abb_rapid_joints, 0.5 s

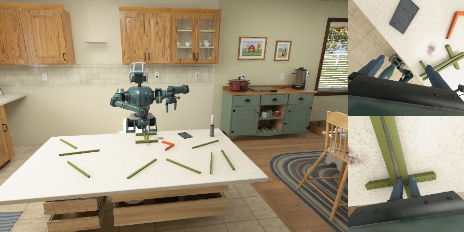R joints 92 5 -106 80 -84 75 -111, 459 34 806, -1 0 -100, 7 -100 0, 17. L joints 124 61 -108 103 -72 98 -98, 428 309 1009, -1 0 -100, 66 -75 0, 110. Torso joints 309. Base. Camera 2493 57 1568, -95 13 -29, 13 99 0
T_ROB_R: MoveAbsJ [92.2,5.4,-105.9,80.0,-84.2,75.3,-110.6], vmax, fine, tool0;
T_ROB_R: g_MoveTo 16.8;
T_ROB_L: MoveAbsJ [123.9,60.7,-108.5,103.4,-71.6,97.5,-97.5], vmax, fine, tool0;
T_ROB_L: g_MoveTo 110.0;
Set_torso [309.1];
Set_base [0.0,0.0,0.0];

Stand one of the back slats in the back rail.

T_ROB_R: MoveAbsJ [91.6,5.2,-106.2,79.4,-84.7,74.8,-110.8], vmax, fine, tool0;
T_ROB_R: g_MoveTo 0.5;
T_ROB_L: MoveAbsJ [123.9,60.6,-108.5,103.3,-71.6,97.5,-97.6], vmax, fine, tool0;
